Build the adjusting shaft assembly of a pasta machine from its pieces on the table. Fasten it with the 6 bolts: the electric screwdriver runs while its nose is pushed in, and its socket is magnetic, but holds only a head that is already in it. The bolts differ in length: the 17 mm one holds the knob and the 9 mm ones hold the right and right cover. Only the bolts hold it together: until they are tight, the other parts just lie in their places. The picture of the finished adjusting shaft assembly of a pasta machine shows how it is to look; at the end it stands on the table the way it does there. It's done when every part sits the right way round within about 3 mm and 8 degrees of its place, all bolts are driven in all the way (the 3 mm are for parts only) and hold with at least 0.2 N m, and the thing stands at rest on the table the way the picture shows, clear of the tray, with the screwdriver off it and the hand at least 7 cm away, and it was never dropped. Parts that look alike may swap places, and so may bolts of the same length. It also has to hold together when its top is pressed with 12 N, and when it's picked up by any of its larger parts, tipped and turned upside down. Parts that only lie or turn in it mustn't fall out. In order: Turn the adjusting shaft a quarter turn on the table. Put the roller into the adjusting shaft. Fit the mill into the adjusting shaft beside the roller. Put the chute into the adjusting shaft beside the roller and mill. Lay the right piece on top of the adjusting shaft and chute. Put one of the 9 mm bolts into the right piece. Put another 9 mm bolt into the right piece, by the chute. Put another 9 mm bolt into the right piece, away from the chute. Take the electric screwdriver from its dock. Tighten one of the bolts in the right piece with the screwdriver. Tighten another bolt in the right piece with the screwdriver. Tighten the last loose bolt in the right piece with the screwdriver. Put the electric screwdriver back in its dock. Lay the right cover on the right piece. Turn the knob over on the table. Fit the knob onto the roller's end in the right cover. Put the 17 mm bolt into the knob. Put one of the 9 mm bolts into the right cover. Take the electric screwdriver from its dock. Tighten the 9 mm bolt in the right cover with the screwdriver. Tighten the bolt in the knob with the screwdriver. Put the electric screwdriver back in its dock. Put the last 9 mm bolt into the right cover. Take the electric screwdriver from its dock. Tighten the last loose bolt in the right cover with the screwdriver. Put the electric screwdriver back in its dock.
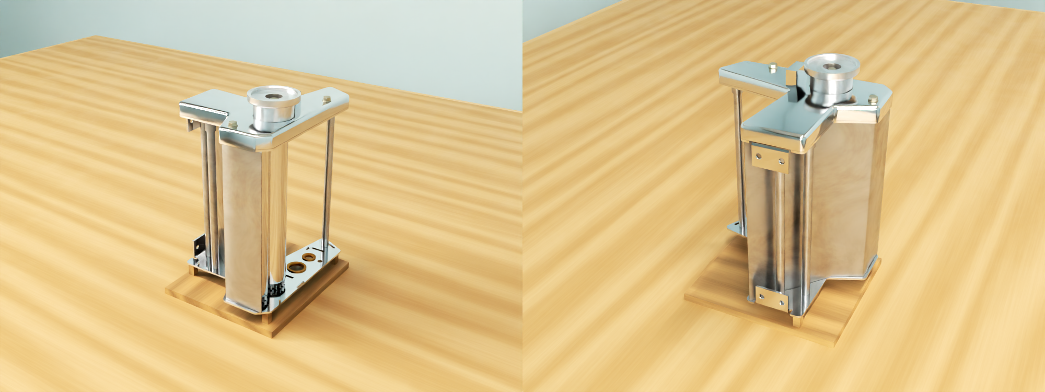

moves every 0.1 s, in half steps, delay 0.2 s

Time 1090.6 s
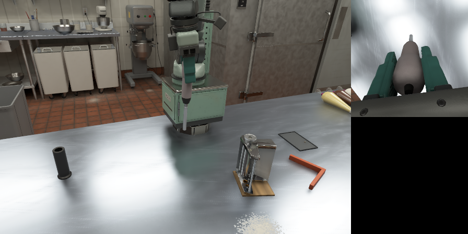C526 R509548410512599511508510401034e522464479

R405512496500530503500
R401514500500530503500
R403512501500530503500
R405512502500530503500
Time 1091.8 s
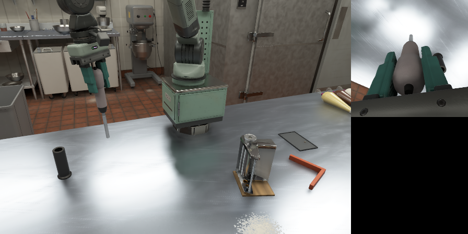C526 R446557412512599501443508418034e500476463

R408518518494528502500
R405518518494528502500
R408518518494528502500
R412520517494528502500
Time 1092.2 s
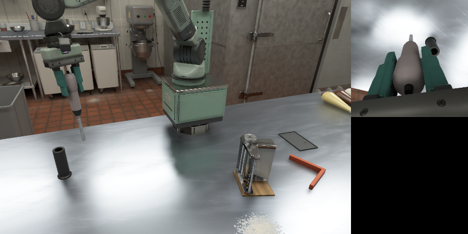C526 R425561415511599495427505432034e488483460

R424526515495524504500
R441532514497518503500
R461538510497512503500
R480546507
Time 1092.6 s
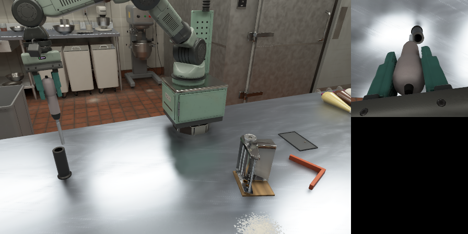C526 R407567419507599490415501447034e476490459

R494554502
R500564503
R500570503
R498570501
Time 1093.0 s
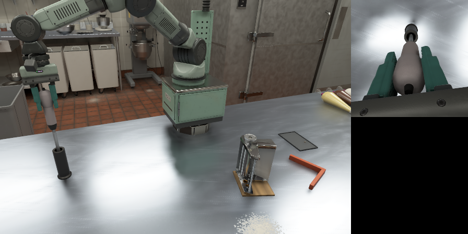C526 R403578420506599489413500450034e472495458

R499560498
R502544499
R502528499
R500514500
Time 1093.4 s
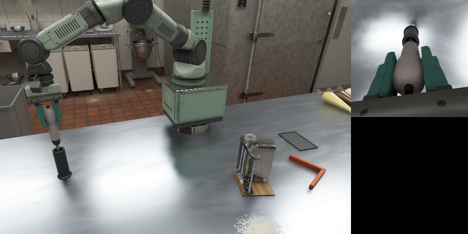C526 R403592420506599489413500450034e469501455

R500504500
R500500500
hold
hold
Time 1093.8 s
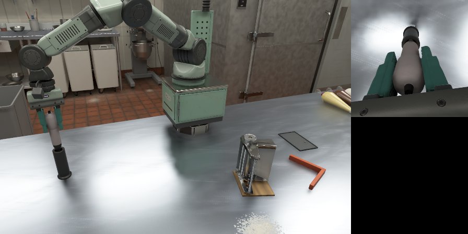C526 R403595420506599489413500450034e468503454

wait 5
R500500500
R498502501
R500506500
R500506500
R500506500
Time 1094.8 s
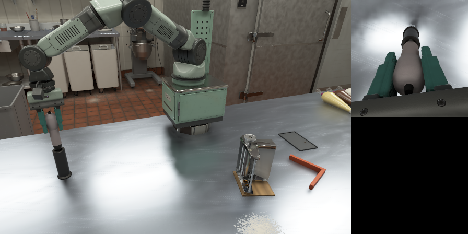C526 R403596420506599489413500450034e468503454

R500506500
R500506500
R498508501
R498508501
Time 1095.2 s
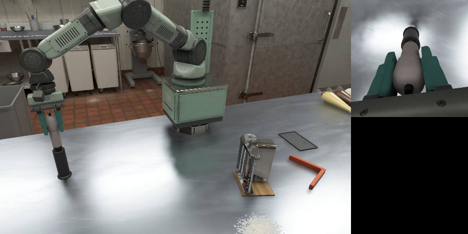C526 R403598420506599489413500450034e468504454

R500508500
R498506501500502500500
R500498500500500500500
hold
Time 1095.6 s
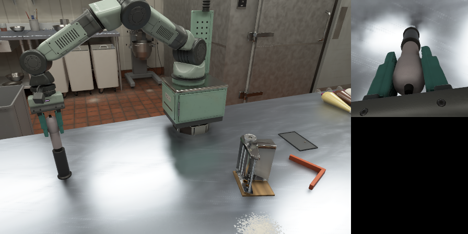C526 R403599420506599489413500450034e467505454

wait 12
R500500500500500500521
hold
hold
hold
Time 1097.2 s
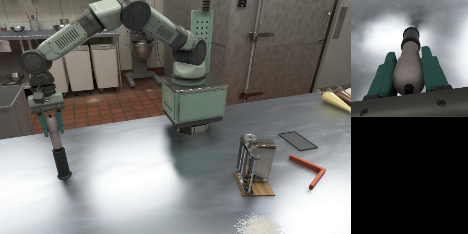C526 R403599420506599488413500450034e467505454

hold
hold
hold
R498496501
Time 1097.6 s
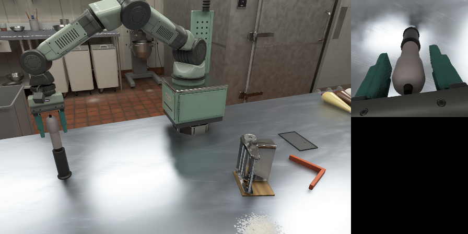C526 R403599420506599488413500450055e467505454

R500492503
R500488503
R498482501
R497472503
R497462505
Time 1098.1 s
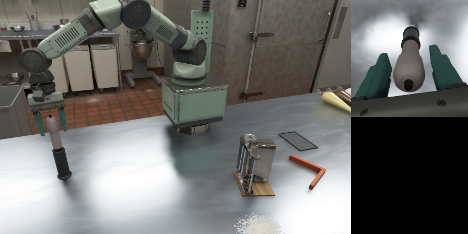C526 R403597420506599488413500450055e467504454

R497454505
R495450504
R495450504
R497458505
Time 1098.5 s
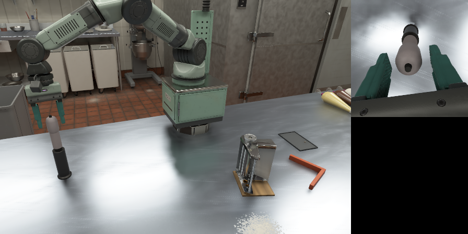C526 R402590421506599488413500450055e468500456

R498468504
R500480503
hold
hold
